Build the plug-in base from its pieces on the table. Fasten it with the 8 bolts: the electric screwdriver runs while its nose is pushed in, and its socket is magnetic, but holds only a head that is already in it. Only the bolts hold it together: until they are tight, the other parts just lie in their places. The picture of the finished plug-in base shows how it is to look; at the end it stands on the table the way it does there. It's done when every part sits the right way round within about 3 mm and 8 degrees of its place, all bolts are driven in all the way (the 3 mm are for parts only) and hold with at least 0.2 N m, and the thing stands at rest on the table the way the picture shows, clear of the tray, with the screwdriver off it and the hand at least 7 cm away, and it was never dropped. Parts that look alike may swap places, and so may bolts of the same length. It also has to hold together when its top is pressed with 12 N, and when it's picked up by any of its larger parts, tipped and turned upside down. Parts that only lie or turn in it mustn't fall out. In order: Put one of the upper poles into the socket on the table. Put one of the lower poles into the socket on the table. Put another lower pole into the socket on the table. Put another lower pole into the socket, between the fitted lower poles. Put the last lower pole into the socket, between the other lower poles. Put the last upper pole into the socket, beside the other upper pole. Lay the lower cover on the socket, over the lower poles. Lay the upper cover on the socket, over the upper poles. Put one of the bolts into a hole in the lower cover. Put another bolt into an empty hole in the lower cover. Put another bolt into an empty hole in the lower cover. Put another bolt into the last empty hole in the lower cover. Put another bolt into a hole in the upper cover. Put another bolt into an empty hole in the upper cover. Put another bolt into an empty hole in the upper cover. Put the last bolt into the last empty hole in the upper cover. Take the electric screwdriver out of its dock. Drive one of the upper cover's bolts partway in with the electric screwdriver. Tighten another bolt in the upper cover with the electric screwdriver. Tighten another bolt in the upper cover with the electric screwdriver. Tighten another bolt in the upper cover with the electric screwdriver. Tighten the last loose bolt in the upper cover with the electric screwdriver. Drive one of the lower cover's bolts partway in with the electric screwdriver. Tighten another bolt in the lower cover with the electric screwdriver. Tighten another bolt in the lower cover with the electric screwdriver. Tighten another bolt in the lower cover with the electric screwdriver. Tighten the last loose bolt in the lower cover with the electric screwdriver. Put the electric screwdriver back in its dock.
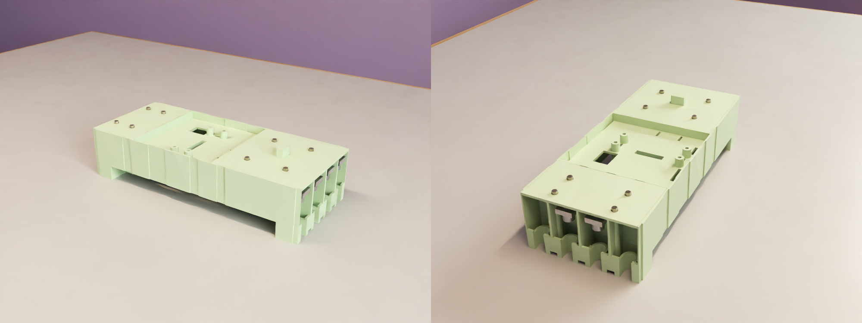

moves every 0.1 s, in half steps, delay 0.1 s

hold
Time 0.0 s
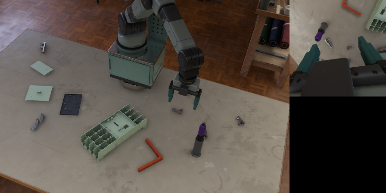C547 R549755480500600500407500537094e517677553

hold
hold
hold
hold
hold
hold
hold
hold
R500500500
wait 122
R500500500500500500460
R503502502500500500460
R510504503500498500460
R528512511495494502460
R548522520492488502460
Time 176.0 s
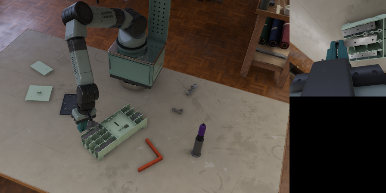C547 R443808483484599498578514562007e437704550

R517528494501490487500
R504514497
R500506500
hold
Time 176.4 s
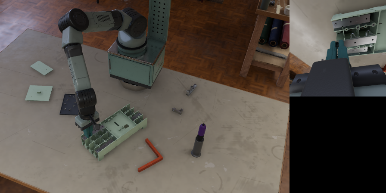C547 R449813481497600497572504569007e434710549

hold
hold
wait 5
R500500500501500498500
R498500499502500497500
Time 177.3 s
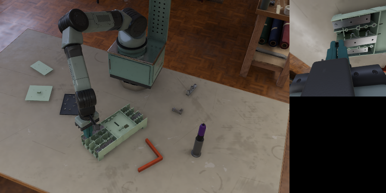C547 R449813481497600497572504569007e433711549

R497506501503498495500
R497516501500498491500
R498526499497500489500
R498530499492500489500
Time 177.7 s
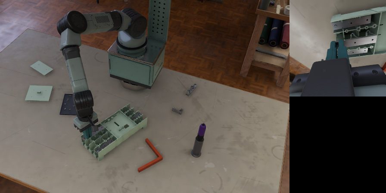C547 R448816481502600498572500570007e432713549

R498530499491500491500
R499524497493500492500
R499518497494500494500
R501510498
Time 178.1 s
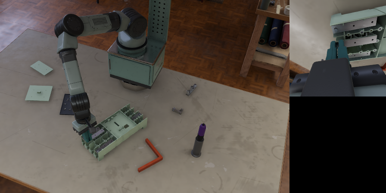C547 R448822480508599493572499570007e428718551

R503506504
R503502504
hold
hold
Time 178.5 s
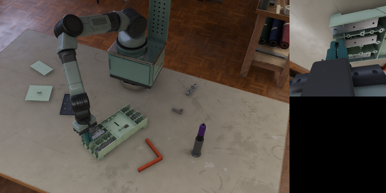C547 R448823481508599491572500570007e427719552

R499500502503500502500
R499500502505500503500
R499500502506500506500
R500500500507500508500
R500500500507500508500
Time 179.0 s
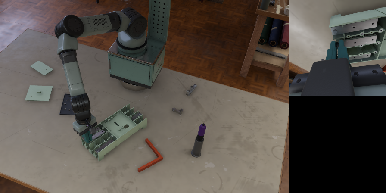C547 R448823481506600494572499569007e428719550

R500500500508500507500
R500500500506500506500
R501502498504500505500
hold
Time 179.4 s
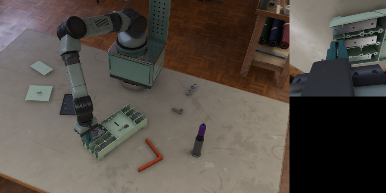C547 R448823481501600499572500570007e431719547

R501502498502500501500
hold
hold
hold
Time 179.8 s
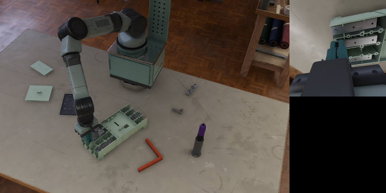C547 R448823481500600501572499570007e432719546

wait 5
R500504500
R500506500499500502500
R499510502501500503500
R500508500501500503500
R500506500
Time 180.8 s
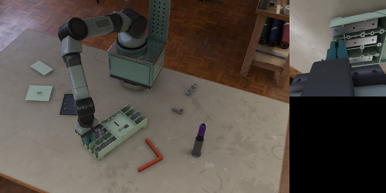C547 R448824481499600501572500570007e433719546

R500504500501500503514
R498502499502500501507
hold
hold
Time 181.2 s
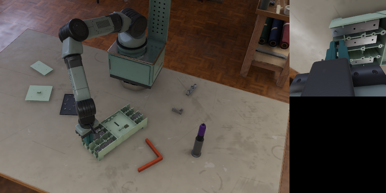C547 R448825481497600501572501570015e433720545

hold
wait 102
R501496498
R503484499
R511472501500498500518
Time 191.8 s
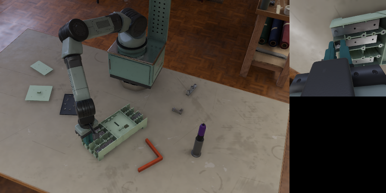C547 R448825481498600502572500570014e433720545

R531468506501492503500
R555470512503486504500
R579476519504478505500
R594484525506474506500
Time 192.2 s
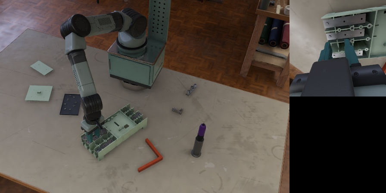C547 R456818483496600502567501574032e436714545

R603492530507474508500
R604496535507472508500
R599494537505472507500
R599494539505472507500
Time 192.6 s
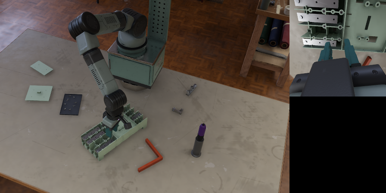C547 R477817489489599505550501587032e446708540

R595494539505474507500
R600496542505472507500
R602498548505472507500e563494473
R599500553502472508500
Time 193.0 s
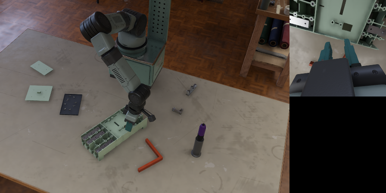C547 R498815498482598505532501595032e459704534

R592500556502474508500
R593500559502472508500
R584504563502474508500
R584506567501472510500e579504482
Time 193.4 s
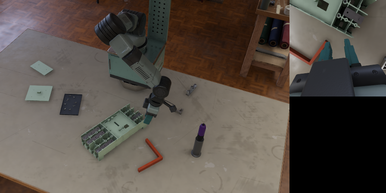C547 R517815509476597502512501599032e474703530

R584504572501472510500
R584504572501472510500
R583502574500472509500
R580502574500472509500
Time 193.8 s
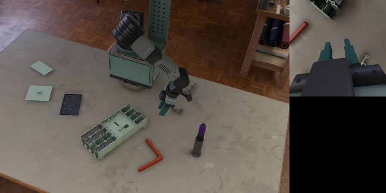C547 R535816524469595497492500600032e492704527

R575504576500472509500e595516502
R572506577500472509500
R573508579498470508500
R571508578497470510500
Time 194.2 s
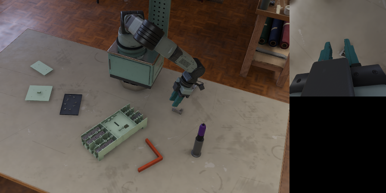C547 R551817540464593489472500596032e513707527

R570506580497472510500e604526528
R569504582497472510500
R562504582496470507500
R558506585495468509500
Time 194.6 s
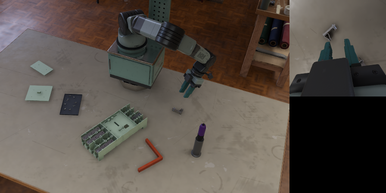C547 R565818557461590479452500588032e535711533

R555510586495468509500e596532558
R555516590495468509500
R555520590493470508500
R552522591492468507500
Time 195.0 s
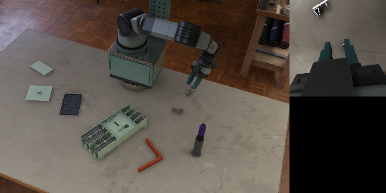C547 R577821575462586467433500575032e555718545

R544526582493470505500
R530528565495476504500e555540562
R515530538496484503500
R505528516
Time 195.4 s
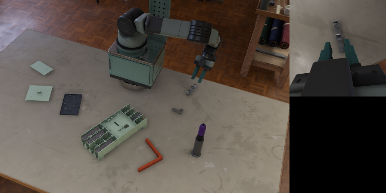C547 R585826591466583455420500560032e571725562

R501516503500498500500
R497508501
R498502499
hold
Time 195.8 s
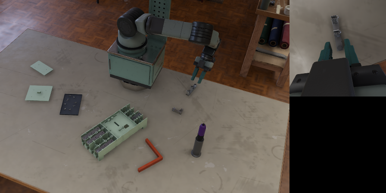C547 R585830592467582454419500559032e573729565

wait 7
R498500499
R497504498500498500500
R497508498
R499512497
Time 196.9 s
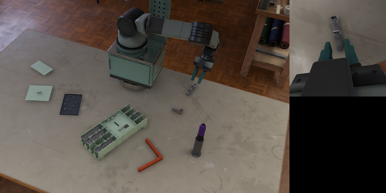C547 R584830592467583454419500558032e573729564

R499514497
R499516497
R497514496
R497514496
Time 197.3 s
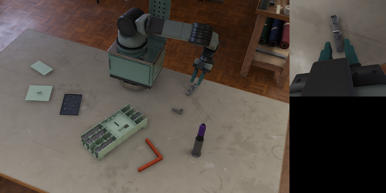C547 R584833591467583454419500558032e574731564

R496516495
R496516495500498500500
R497514496
R499514497
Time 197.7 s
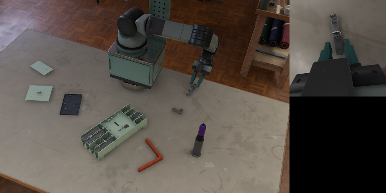C547 R583836590467582454418500558032e574733564

R499512497
R497510496
hold
R498502499
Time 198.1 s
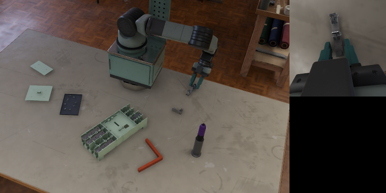C547 R583838590467583454418500557032e574735564

R500500500500500500468
hold
hold
hold
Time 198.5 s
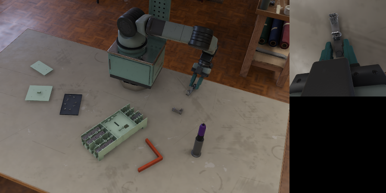C547 R583839590467583454418500557021e574735564

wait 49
R499498502
R499494502
R500484496499500497500
R502472485501502494500
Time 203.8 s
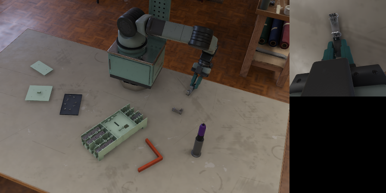C547 R583838590467583454418500557018e574734564

R507460463505506482500e460454453
R512454438509512468500
R507458413512516458500
R502466398516518451500
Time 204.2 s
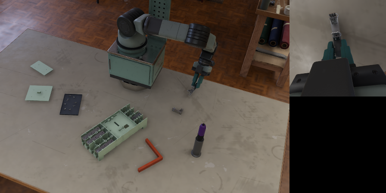C547 R584831582477588458421508561018e566725555

R494472396520520452500e361446400
R488474395521522450500
R481478395523522451500
R472482402525520452500e324490429
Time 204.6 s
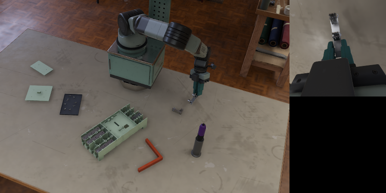C547 R583825561504596472437524574018e539713535

R463484406526520453500
R455484416527520456500
R446484420529520457500
R435486420531520457500e315524500
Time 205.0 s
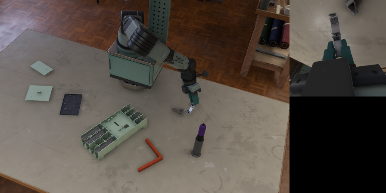C547 R577821542533593487457527586018e502712523

R430490424531516460500
R424492423530516462500
R420494426530516462500
R420496435531514465500
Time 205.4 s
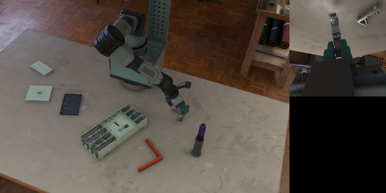C547 R562819526558581501475516596018e471712526

R431502450525510471500
R449512472518506480500
R470520488510504490500
R488520498505502496500
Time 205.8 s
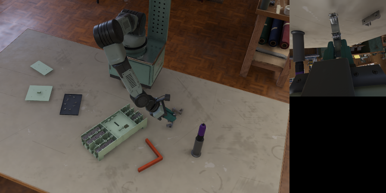C547 R547820515574567510485502599018e471708528

R497514501
R501508503
hold
hold
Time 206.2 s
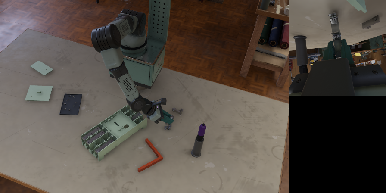C547 R546823515575565511486500599018e470712527

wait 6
R500500500
R500502500
hold
hold
